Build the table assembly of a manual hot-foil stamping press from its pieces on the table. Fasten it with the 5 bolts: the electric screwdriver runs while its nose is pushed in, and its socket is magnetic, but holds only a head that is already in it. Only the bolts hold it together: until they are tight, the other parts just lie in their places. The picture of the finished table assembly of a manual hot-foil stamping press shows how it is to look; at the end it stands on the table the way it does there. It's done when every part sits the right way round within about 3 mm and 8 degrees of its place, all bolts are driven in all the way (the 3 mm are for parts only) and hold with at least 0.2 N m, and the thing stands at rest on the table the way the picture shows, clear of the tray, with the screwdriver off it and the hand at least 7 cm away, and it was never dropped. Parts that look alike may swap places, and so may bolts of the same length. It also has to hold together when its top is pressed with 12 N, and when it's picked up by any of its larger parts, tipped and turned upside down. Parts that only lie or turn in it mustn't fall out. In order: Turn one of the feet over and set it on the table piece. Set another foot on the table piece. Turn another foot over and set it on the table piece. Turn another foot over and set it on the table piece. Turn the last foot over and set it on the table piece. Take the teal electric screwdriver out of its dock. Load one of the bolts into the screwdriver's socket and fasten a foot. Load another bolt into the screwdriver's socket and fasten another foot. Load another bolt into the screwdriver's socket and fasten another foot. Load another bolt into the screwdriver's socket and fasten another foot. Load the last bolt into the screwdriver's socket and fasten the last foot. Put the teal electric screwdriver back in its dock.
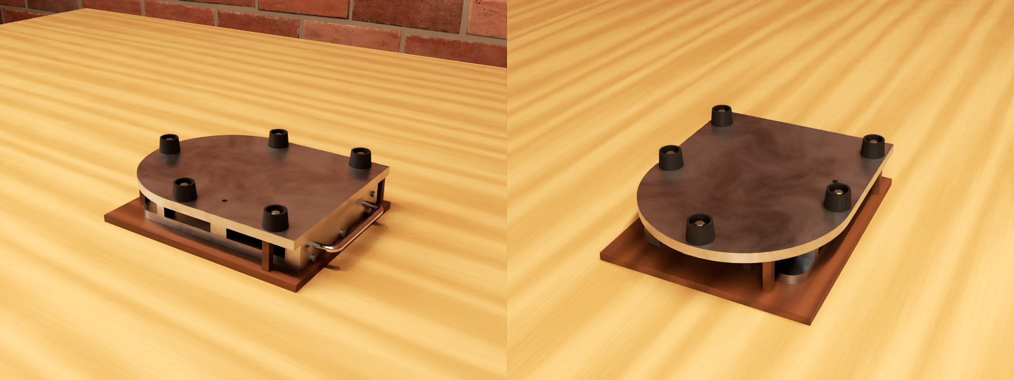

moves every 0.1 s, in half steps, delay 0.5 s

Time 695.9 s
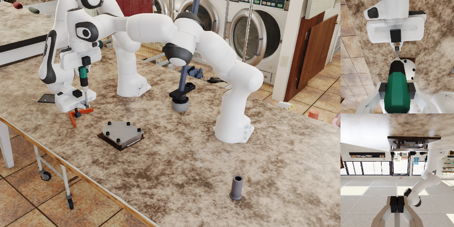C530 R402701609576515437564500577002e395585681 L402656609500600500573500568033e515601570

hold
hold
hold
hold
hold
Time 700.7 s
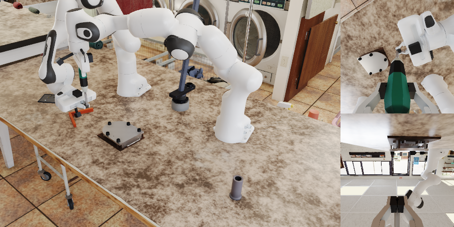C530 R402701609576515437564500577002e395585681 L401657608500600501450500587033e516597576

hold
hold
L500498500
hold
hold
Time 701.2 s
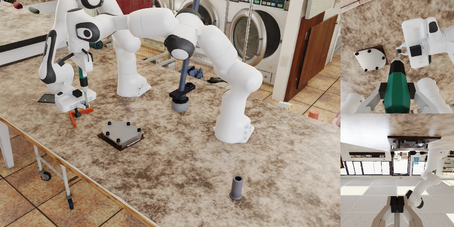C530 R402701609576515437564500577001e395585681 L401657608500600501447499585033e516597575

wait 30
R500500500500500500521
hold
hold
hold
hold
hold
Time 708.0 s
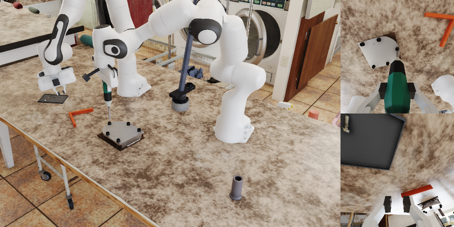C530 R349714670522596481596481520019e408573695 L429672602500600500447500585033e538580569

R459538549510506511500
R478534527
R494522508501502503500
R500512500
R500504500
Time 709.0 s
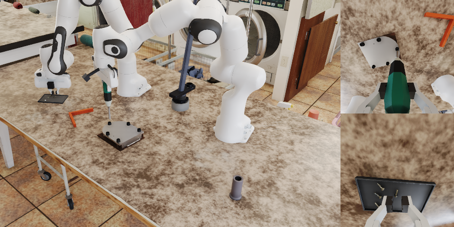C530 R334724689500600500600500501014e396580690 L429672602500600500447500585033e538580569

hold
hold
hold
hold
hold
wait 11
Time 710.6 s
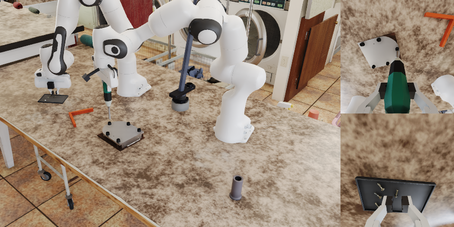C530 R334724689500600500600500501014e396580690 L429672602500600500447500585033e538580569

hold
hold
hold
hold
hold
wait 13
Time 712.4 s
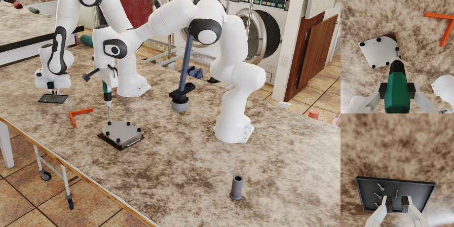C530 R334724689500600500600500501014e396580690 L429672602500600500447500585033e538580569

hold
hold
hold
hold
hold
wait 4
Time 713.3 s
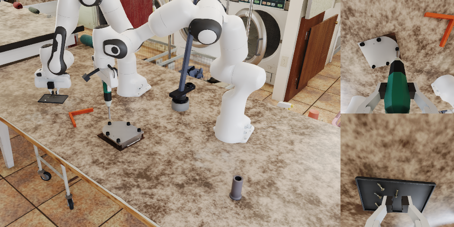C530 R334724689500600500600500501014e396580690 L429672602500600500447500585033e538580569

hold
hold
hold
hold
hold
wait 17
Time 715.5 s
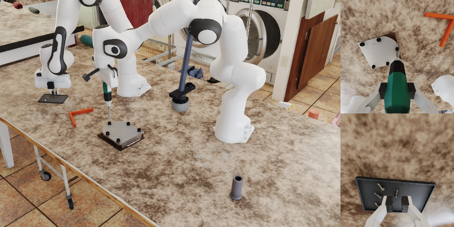C530 R334724689500600500600500501014e396580690 L429672602500600500447500585033e538580569

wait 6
R500502500
R501510498
R501516498
R500520500
R499518502500502500500
R500512500
R500504500500500500500
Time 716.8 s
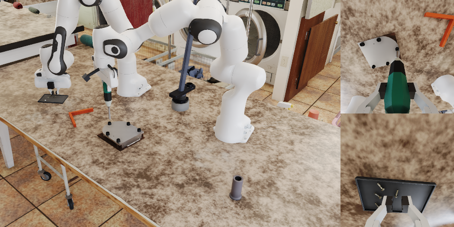C530 R334725688500600500600500501014e396581690 L429672602500600500447500585033e538580569

hold
hold
hold
hold
hold
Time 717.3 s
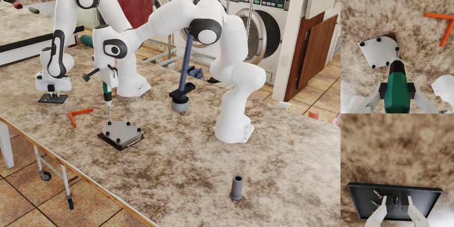C530 R334729688500600500600500500014e393583689 L429672602500600500447500585033e538580569

hold
hold
hold
hold
hold
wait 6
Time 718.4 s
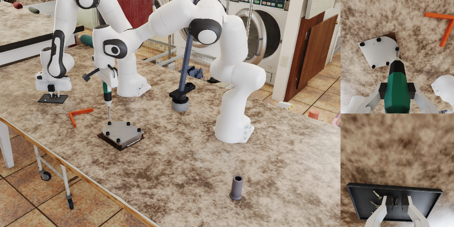C530 R334729689500600500600500500014e393583689 L429672602500600500447500585033e538580569

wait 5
R500500500500500500497
R500500500500500500509
hold
R500500500500500500497
hold
hold
hold
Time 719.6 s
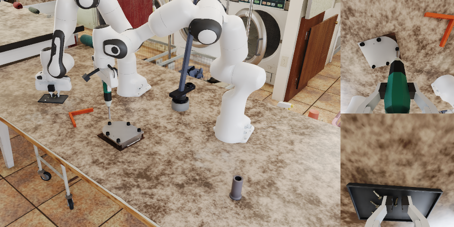C530 R334729689500600500600500500013e393583689 L429672602500600500447500585033e538580569

R500500500500500500497
hold
R500500500500500500497
hold
hold
hold
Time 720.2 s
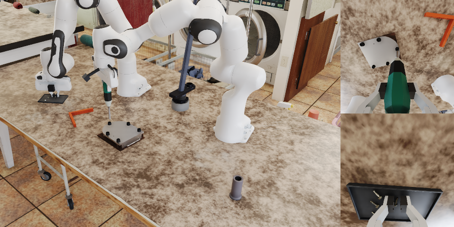C530 R334729689500600500600500500005e393583689 L429672602500600500447500585033e538580569

hold
R500500500500500500509
hold
hold
hold
R500500500500500500509
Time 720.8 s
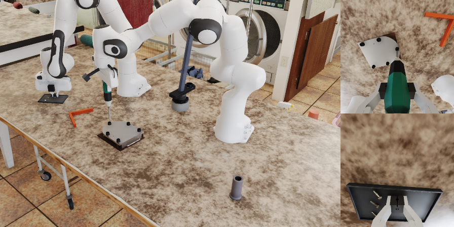C530 R334729689500600500600500500002e393583689 L429672602500600500447500585033e538580569

hold
hold
hold
hold
hold
hold
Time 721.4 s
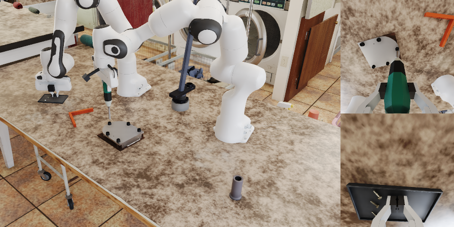C530 R334729689500600500600500500002e393583689 L429672602500600500447500585033e538580569

hold
R501502498500500500509
hold
R501504498
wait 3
R500498500
R500494500
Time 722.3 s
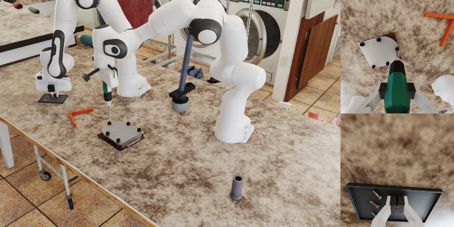C530 R334729688500600500600500500003e392583689 L429672602500600500447500585033e538580569

R498486499
R499482497
R501482498
R500484500
R500488500
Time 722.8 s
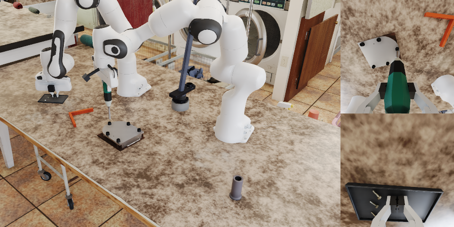C530 R334729688500600500600500500003e393583689 L429672602500600500447500585033e538580569

R498492499
hold
hold
hold
hold
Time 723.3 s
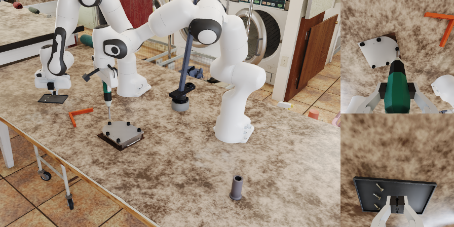C530 R334725688500600500600500500003e396580690 L429672602500600500447500585033e538580569

hold
hold
hold
hold
hold
R500498500
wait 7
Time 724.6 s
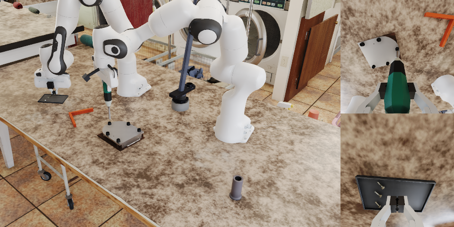C530 R334724688500600500600500500003e397580690 L429672602500600500447500585033e538580569

hold
hold
hold
hold
hold
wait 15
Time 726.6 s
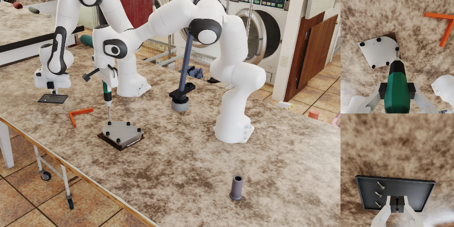C530 R334724688500600500600500500003e397580690 L429672602500600500447500585033e538580569

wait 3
L498500499
L499502497
L499506497
L499508497
L499508497
hold
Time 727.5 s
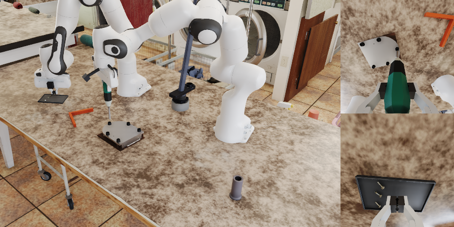C530 R334724688500600500600500500003e397580690 L429672602500600500447500585033e538581569

L501502498
L500502500
L500502500
hold
L500502500
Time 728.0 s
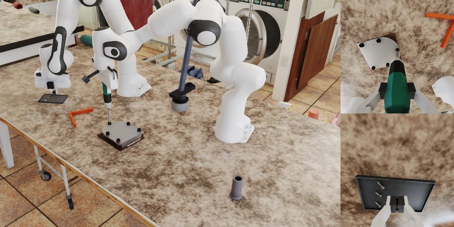C530 R334724688500600500600500500003e397580690 L429674601500600500447500585033e537581569

hold
hold
L500502500499500502500
hold
hold
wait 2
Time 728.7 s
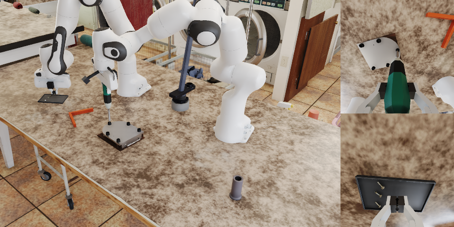C530 R334724688500600500600500500003e397580690 L429675601500600500447500585033e537581569

hold
hold
hold
hold
hold
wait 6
